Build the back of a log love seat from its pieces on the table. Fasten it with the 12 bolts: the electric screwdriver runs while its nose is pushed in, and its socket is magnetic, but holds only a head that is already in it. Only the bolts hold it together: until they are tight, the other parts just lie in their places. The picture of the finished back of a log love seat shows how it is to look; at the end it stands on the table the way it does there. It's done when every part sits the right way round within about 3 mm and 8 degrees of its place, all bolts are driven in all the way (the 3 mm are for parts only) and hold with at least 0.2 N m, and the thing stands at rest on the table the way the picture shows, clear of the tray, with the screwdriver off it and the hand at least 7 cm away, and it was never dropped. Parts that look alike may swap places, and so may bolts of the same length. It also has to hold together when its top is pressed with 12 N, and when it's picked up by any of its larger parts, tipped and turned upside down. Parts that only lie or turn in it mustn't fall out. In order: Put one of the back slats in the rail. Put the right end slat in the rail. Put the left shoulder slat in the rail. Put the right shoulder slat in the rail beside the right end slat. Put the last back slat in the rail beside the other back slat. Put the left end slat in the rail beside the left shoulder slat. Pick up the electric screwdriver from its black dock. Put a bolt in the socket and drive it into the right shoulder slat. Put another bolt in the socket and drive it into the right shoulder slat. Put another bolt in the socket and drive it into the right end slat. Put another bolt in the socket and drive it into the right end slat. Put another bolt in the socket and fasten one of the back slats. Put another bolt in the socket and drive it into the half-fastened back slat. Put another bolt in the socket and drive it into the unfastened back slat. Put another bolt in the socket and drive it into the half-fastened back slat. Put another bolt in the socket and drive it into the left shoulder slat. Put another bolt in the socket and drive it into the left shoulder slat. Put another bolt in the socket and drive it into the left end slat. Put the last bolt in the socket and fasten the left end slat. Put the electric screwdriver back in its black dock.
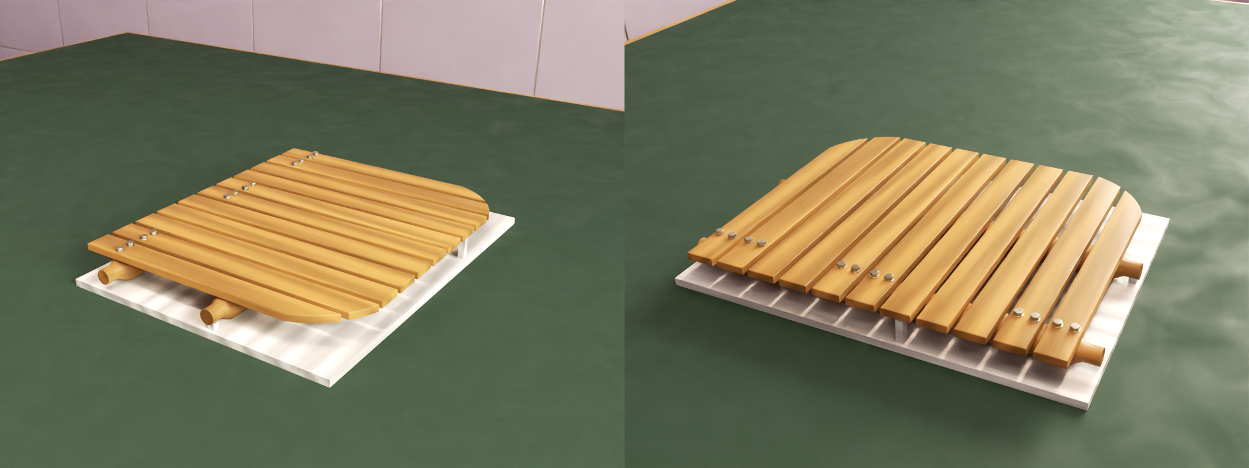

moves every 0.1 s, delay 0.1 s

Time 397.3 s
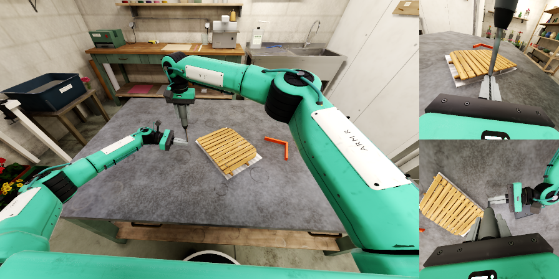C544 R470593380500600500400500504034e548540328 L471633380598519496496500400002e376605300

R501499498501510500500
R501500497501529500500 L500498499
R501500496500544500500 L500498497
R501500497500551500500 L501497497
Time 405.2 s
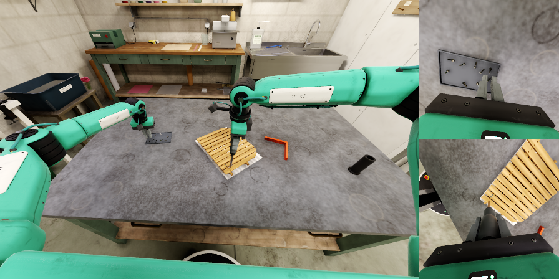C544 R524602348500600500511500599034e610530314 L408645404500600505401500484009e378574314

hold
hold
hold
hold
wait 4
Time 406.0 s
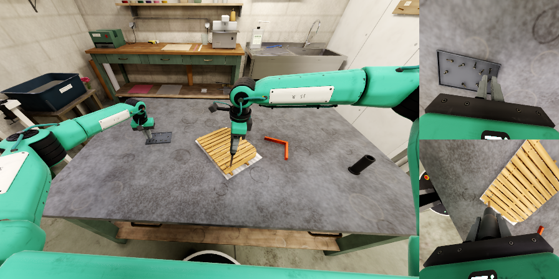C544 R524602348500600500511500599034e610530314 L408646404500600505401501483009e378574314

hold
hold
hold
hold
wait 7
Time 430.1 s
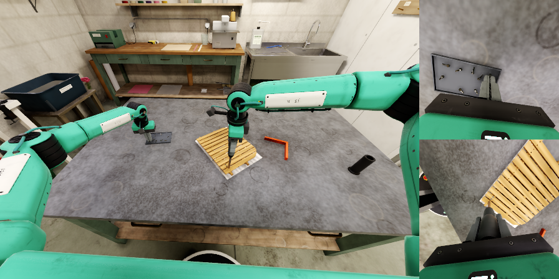C544 R523606348501600500511500599034e608532316 L408649402500600505402501481002e377575313

R501504499 L534487486497485483500
L539492484495480478500
L540495484493478475500
L538495486491478474500
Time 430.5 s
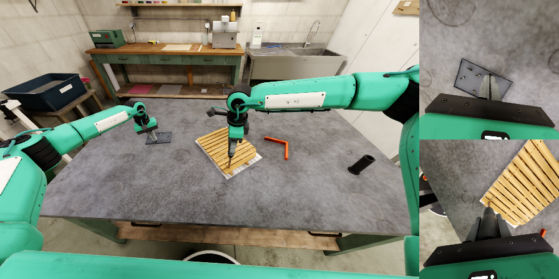C544 R523607348500600500511500599034e608533317 L420644398520598504410520462002e374577310

R501503499 L537494487488477474500
L537494486485478473500
R501504499 L536494486483479473500
L535493486481480473500
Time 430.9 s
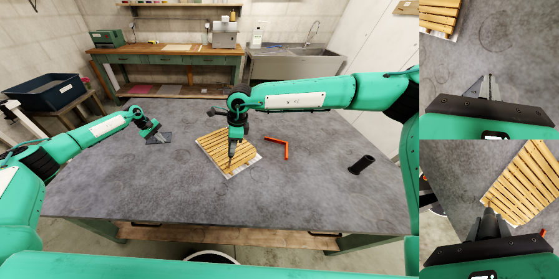C544 R523607348500600500511500599034e608533317 L436643392554584501439540432002e371584306

L534492485480482473500
L533492485479485474500
L534493485477487475500
R500503499 L536493485477490476500e510523496
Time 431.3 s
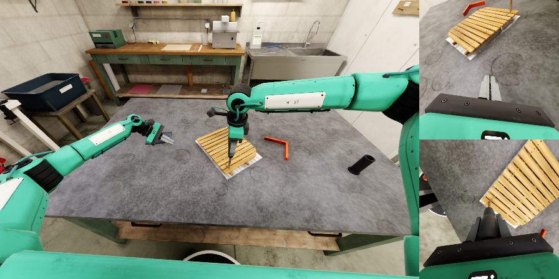C544 R523607348501600500511500599034e608533317 L450640387582557499476533409002e371594302

L536494484479492478500
L533495484482495482500
R501504499 L528496487486497487500
L521496491491498492500
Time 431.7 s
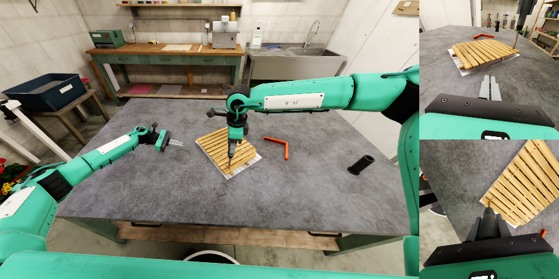C544 R523607348501600500511500599034e608533317 L465638381596528496494508401002e374604299

L512496495496499496500
L506497497
hold
L501500499500500500500
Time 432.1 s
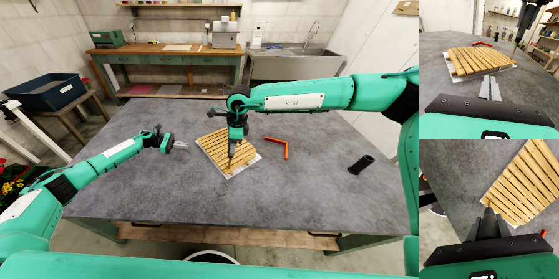C544 R523608348501600500511500599034e608533317 L471637378598519496496500400002e376607299

hold
R500504498 L500499500
hold
hold
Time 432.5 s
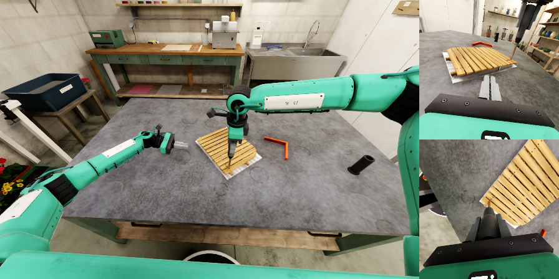C544 R523608348501600500511500599034e608533317 L471637378598519496496500400002e376607299

hold
R501503499
hold
hold
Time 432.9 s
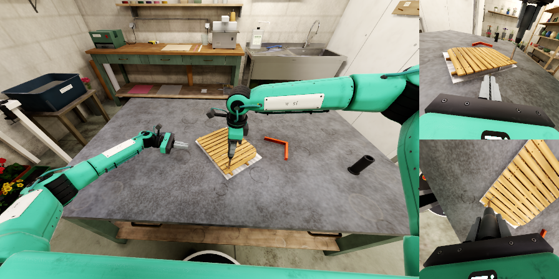C544 R523608348501600500511500599034e608533317 L471637378598519496496500400002e376607299

R500504499
hold
hold
hold
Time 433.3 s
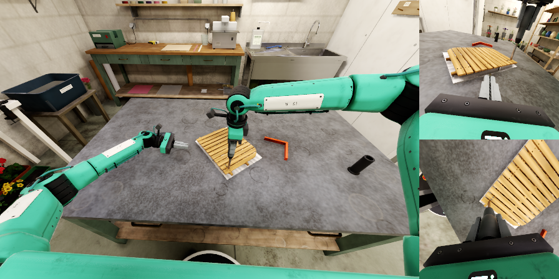C544 R523608348501600500511500599034e608533317 L471637378598519496496500400002e376607299

hold
hold
R501503499
hold
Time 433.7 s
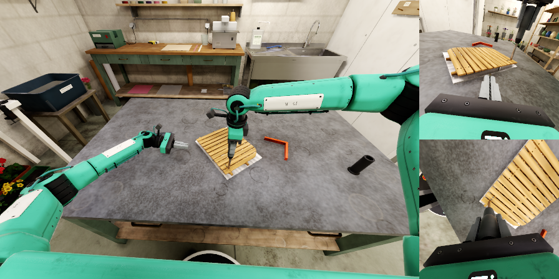C544 R523608348501600500511500599034e608533317 L471637378598519496496500400002e376607299

hold
R501504499
hold
hold
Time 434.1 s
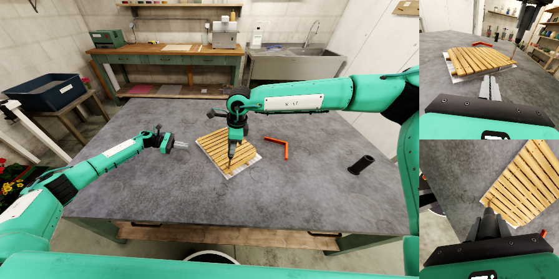C544 R523608348501600500510500599034e608534317 L471637378598519496496500400002e376607299

hold
hold
hold
L501499499
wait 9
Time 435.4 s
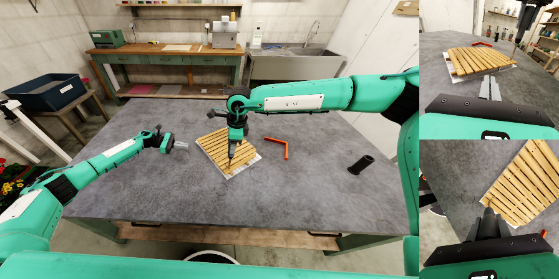C544 R523608348500600500511500599034e608534317 L471637378598519496496500400002e376607299

hold
hold
hold
hold
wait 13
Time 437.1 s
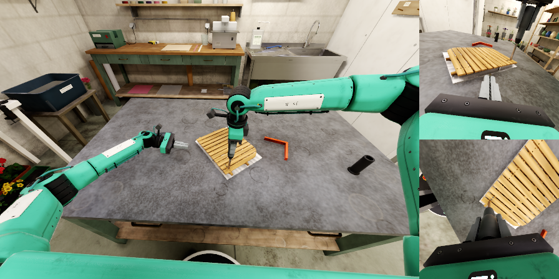C544 R523608348500600500511500599034e608534317 L471637378598519496496500400002e376607299

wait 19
R500503498
R500500498
R500498499499500500500
R499499503497500499500
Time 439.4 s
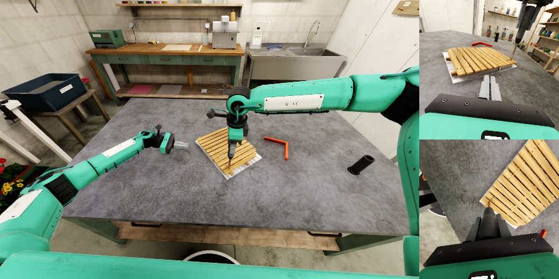C544 R523608348501600500511500599034e608533317 L471637378598519496496500400002e376607299

R496501506494500497500
R493502510491500494500
R491503512489500493500
R490504513488500492500
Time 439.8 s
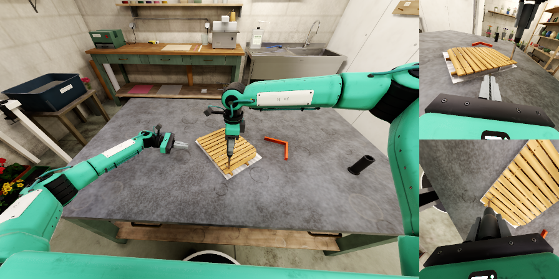C544 R521608351506600492511507599034e602534320 L471637378598519496496500400002e376607298

R490504513489500492500e461507515
R491505512489500493500
R492505511490500494500
R494505508492500495500
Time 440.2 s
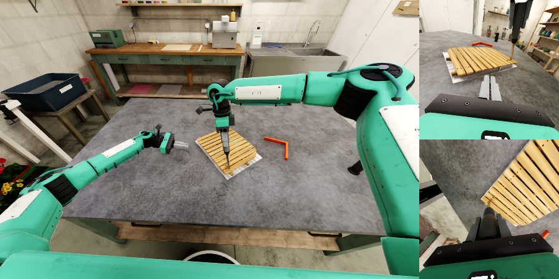C544 R517609357518595475513523596034e586537326 L471637378598519496496500400002e376607298

R496502505494500497500
R499499502
R500494499
R500485498
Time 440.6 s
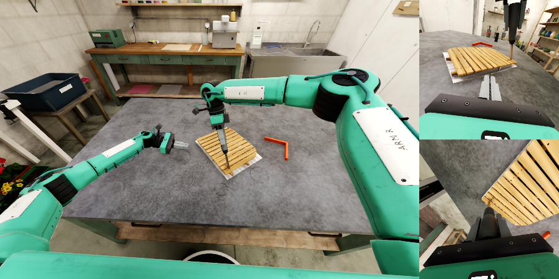C544 R515610360523591466515531594034e578540328 L471637378598519496496500400002e376607298

R498475500500498501500
R491467505500490505500
R482465510500481509500
R474472512500473512500
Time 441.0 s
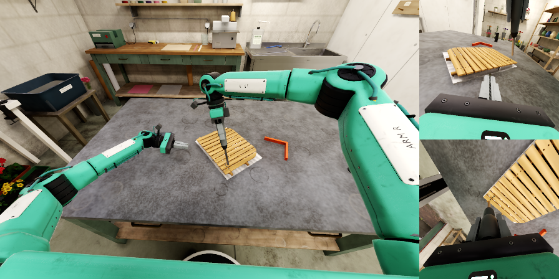C544 R513601361522592468508531595034e577536327 L471637378598519496496500400002e376607298

R470481513501468514500
R469489514502465515500e478503503
R470492514503464514500
R470493513503463513500
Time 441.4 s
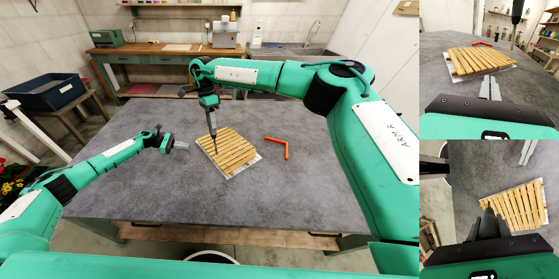C544 R501593367516596477461528588034e570535328 L471637378598519496496500400002e376607298

R471493512504463512500
R470494514505462511500
R469493515505462510500
R467494515505465508500
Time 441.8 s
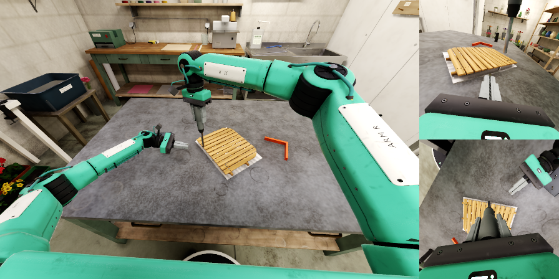C544 R487590373508599489417513554034e562537328 L471637378598519496496500400002e376607298

R468496514506469506500
R471500512506475505500
R478504509504483503500
R489508505502491502500
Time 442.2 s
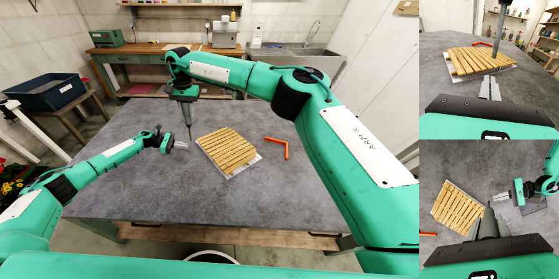C544 R474589379501600499401502512034e551539328 L471637378598519496496500400002e376607298

R497509501
R501505500
R501501499
hold
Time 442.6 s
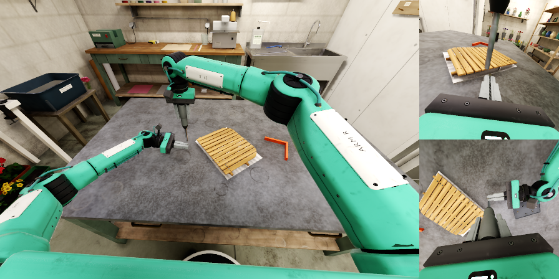C544 R470593381500600500400500504034e548542328 L471637378598519496496500400002e376607298

hold
hold
hold
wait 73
L500497501
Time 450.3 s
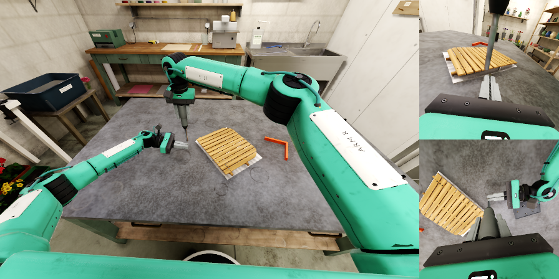C544 R470593381500600500400500504034e548542328 L471637378598519496496500400002e376607298

L499495503
L499493504
L500492505
L501493504
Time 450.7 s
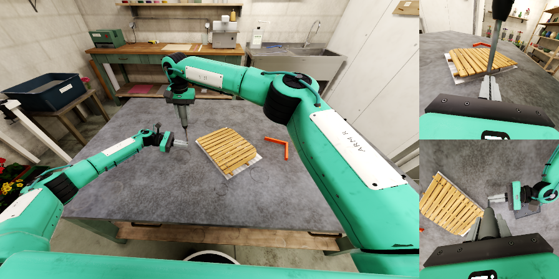C544 R470593381500600500400500504034e548542328 L471635380598519496496500400002e377606299

L501494501
L500495499
L500495498
L501496499
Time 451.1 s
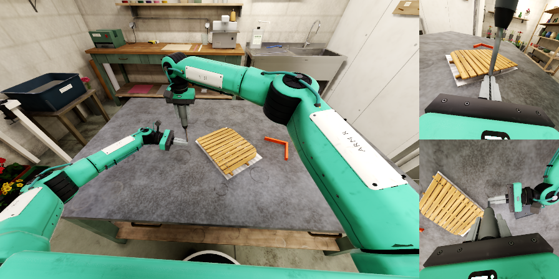C544 R470593381500600500400500504034e548542328 L470633380598519496496500400002e377605300

R502498499501501500500
R501499498501516500500
R501500498500534500500 L500498498
R500500498500547500500e494496498
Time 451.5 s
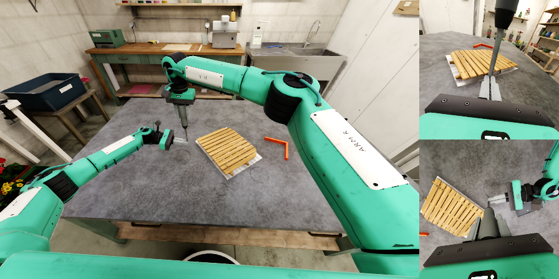C544 R470593381500600500402500520034e548541328 L471633381598519496496500400002e377605300

R500499498500553500500 L501497498
R501498498501554499500 L503496499
R501499498501554500500 L502497501
R501500499501554501500 L501498501
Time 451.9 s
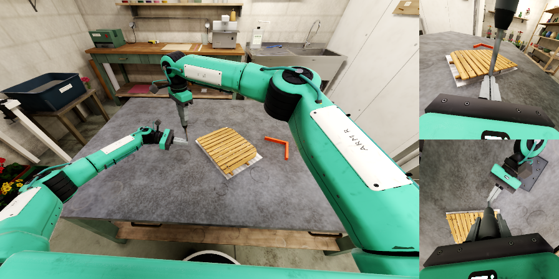C544 R470593381501600500443500582034e547538327 L471632381598520496496500400001e376605300

R500499499500555501500 L499497500
R500498498500555500500 L499498498
R500498498500552500500 L500498497
R502498499500522500500
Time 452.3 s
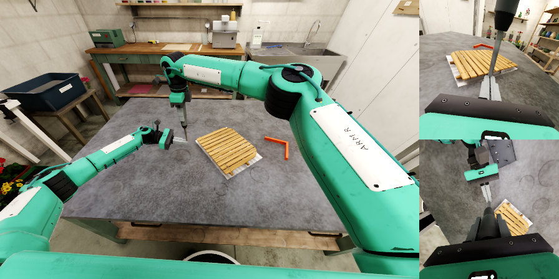C544 R470593381501600500519500598034e546537327 L470632381598519496496500400002e377605300

R502498499500487500500
R502499499501477500500
L501499499
hold
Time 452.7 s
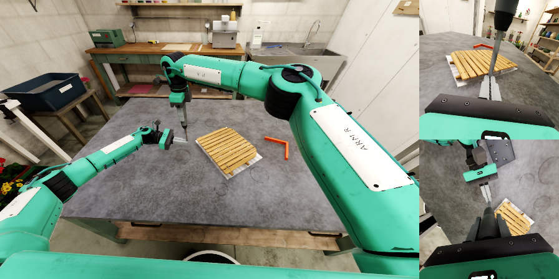C544 R470593381500600500511500599034e546537327 L470632381598519496496500400002e376605300

hold
hold
R501498499
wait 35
L501499499500500500514
L501499499500500500508
hold
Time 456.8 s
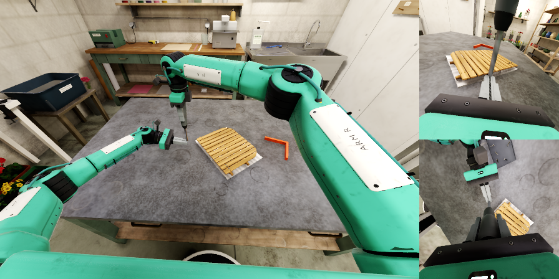C544 R470593381501600500511500599034e546537327 L470632381598519496496500400010e377605300

hold
R503495498 L497500499
R508490496 L490501499
R518488491 L481503501497499504500
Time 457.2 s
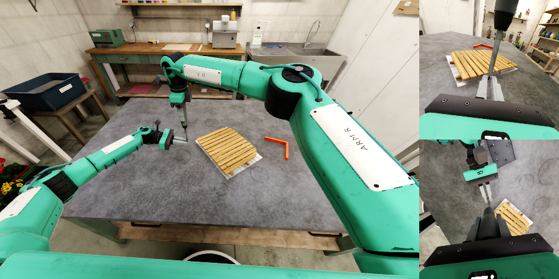C544 R470593381501600501511499599034e547537327 L470632381598519496496500400010e376605300

R531490482 L473505504492498511500e492481503
R541494475 L468506507487497518500
R545498471 L467506508484495523500
R545504469 L468506509482492526500
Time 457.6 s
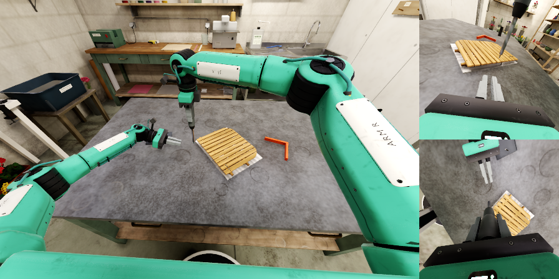C544 R482590375500600501511499599034e563533327 L459635382595532496500488401010e373599300

R544506468499500500500e551497492 L469505510482490528500
R546508468 L469505511482487529500
R546508468 L471504511483485529500
R547508468 L471504511485484530500
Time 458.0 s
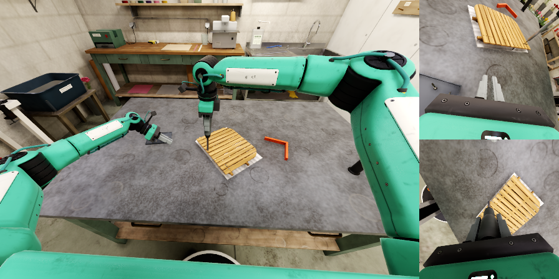C544 R503593361500600501511499599034e591531323 L444638387573568495527464411010e370581305

R547506468e547501482 L472503511487483530500
R544507470 L471502511489481529500e513472517
R537509475 L469502510492480529500
R527511483 L467502511494480528500
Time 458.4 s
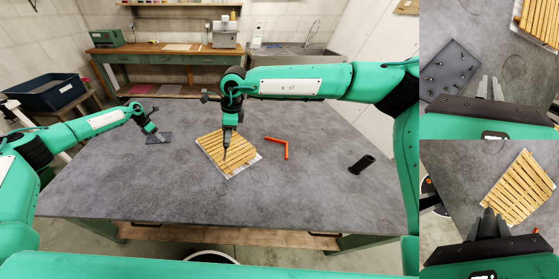C544 R519596350500600501511499599034e606530317 L432640392545589494559466427010e373572310

R514512491 L465503512496480527500
R505510496 L466504512497482524500
L469506510499485519500
L478509507500490513500
